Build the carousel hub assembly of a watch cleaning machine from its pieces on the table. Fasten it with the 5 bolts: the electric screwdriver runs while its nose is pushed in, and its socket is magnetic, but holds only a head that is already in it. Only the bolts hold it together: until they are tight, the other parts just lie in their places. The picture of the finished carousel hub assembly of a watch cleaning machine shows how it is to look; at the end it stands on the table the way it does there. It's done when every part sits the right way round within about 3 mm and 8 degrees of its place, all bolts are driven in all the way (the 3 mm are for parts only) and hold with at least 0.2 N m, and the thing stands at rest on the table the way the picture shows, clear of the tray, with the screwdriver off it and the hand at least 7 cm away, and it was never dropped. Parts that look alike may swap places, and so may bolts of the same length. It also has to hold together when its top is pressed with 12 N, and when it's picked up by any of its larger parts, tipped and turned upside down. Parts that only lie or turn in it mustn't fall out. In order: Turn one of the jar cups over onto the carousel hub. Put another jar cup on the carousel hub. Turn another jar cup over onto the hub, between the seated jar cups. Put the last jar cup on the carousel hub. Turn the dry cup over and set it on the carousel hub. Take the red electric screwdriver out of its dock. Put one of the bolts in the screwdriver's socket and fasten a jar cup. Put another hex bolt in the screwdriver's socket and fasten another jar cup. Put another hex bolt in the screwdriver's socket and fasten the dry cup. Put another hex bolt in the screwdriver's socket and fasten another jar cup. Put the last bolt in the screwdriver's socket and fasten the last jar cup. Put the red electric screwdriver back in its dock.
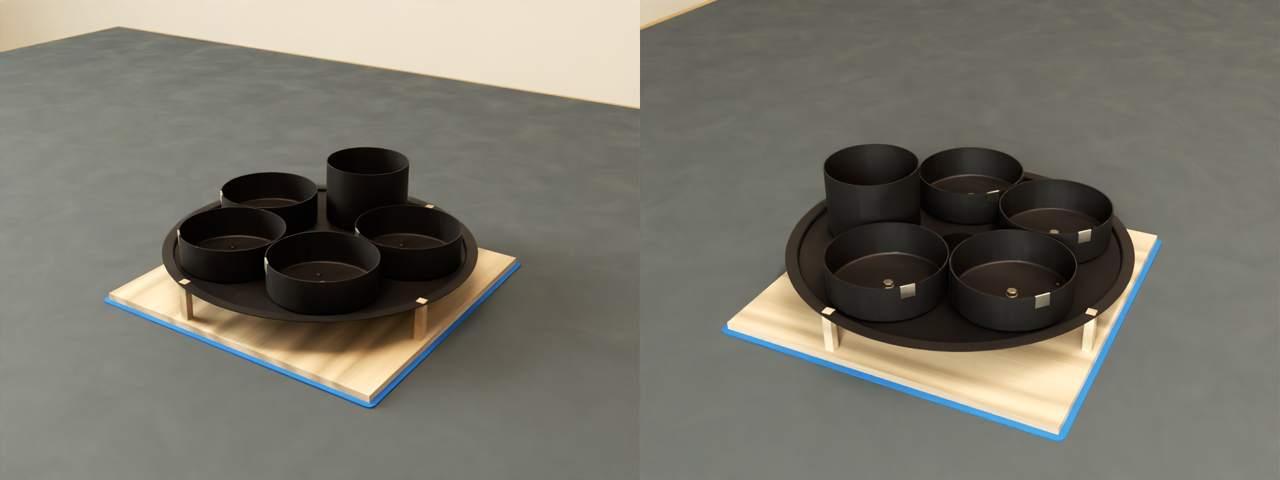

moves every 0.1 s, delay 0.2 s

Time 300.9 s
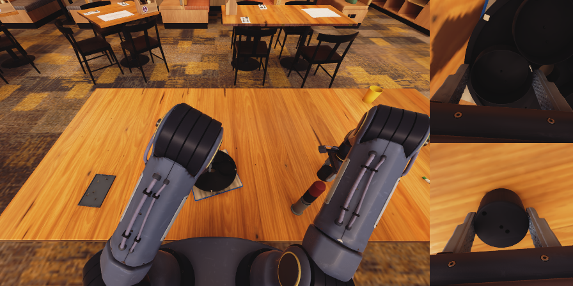C550 R630680349500600501514499599061e590567308 L488675343500600501580500560079e493557292 E500550

R500498499 L500498500
R500496499 L500496500
R499492499 L499493499
R498489499 L499491498
R498485499e493495499 L499488498
R498482500499501500500 L499484499
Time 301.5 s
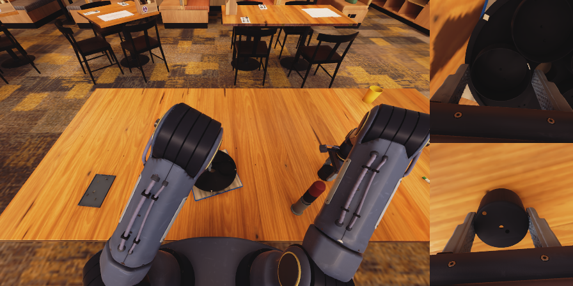C550 R630677349500600501514499599061e590565307 L488673342500600501580500560079e493555291 E500550

R492480501499503502500 L499482499500501499505
R485479502499505505500 L500481499500503498500
R476480504499508508500 L500482498501505496500
R468480508499512511500 L500482499501507494500
R459481510498515513500 L500484499502510491500
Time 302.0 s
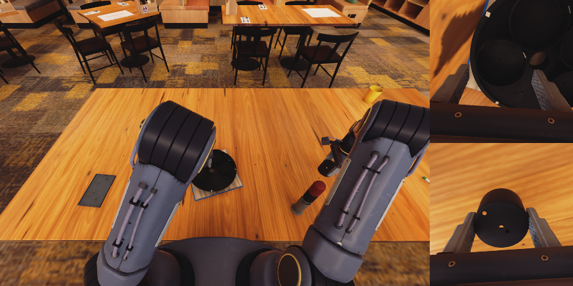C550 R624667351493600499521502598061e586561304 L488664342503600502582497557081e489550286 E500550

R452483512496518516500 L501485498503514488500
R449486512495519517500 L501487497504517485500
R447488511494519518500 L502488497504519483500
R446488508493519518500e494500504 L503487498506521482500
R446487504492519519500 L503487497508521481500
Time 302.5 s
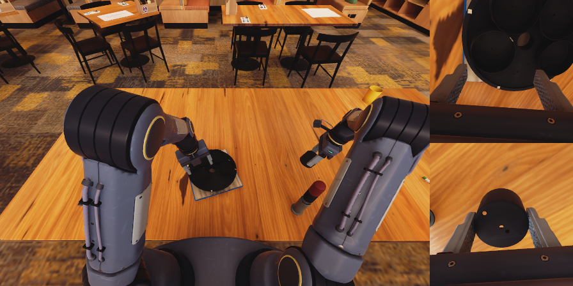C550 R597659357462592499550522584061e584559304 L489656341529596504591471529084e469543286 E500550

R446486500490518518500 L502487497510521481500
R447485497489517518500 L502487496511520481500
R448484494488516518500 L502486496512520481500e465505505
R451484492488515518500 L503487496513519481500
R450484490487514518500e494496498 L503486497515518480500
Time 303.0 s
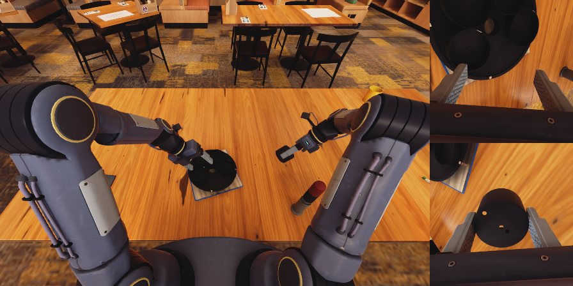C550 R572653357436577499561551561061e581557303 L491650340558581505581442492084e445543288 E500550

R450483489485513517500 L501486497516517480500
R450483488484512517500 L500486497517516481500
R450484486484511518500 L501486496519514481500
R450484485483511518500 L501486497520512481500
R450483485483509518500 L500485497520511481500
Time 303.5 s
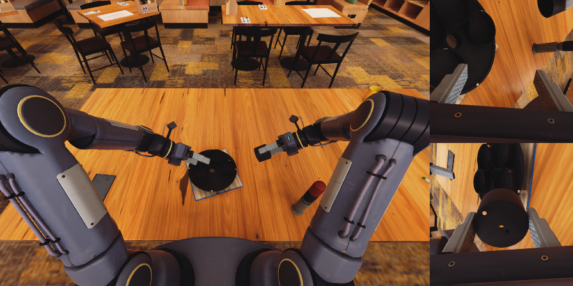C550 R546645351415553499550582528061e579555302 L492643339583555504550428451084e431548291 E500550

R450482484482508518500e493500504 L500485496521510481500
R452482483481507518500 L500486496521509481500
R453483483481506518500 L500486496521507482500
R454484485481504517500 L501487496520505483500e489516512
R458485488483503515500 L502488496518504485500
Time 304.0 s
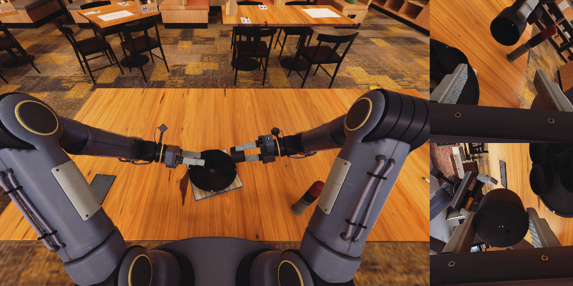C550 R520636342403522499522597491061e576555303 L492636338597523504517442420084e422556296 E500550

R466487490486502513500 L503489497515503487500
R475490492490502510500 L506491497512502490500
R484493495493501507500 L509494498509501493500
R490495496496501504500 L513496498506501495500
L515498498
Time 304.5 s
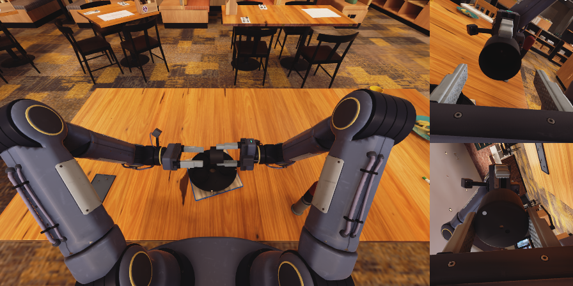C550 R503630338400501500501595468061e573558307 L495631337600501503503464407084e418562301 E500550

R500499499500500500500 L516499499
R501499499 L516500499
L514500499
L511499499
L508499499
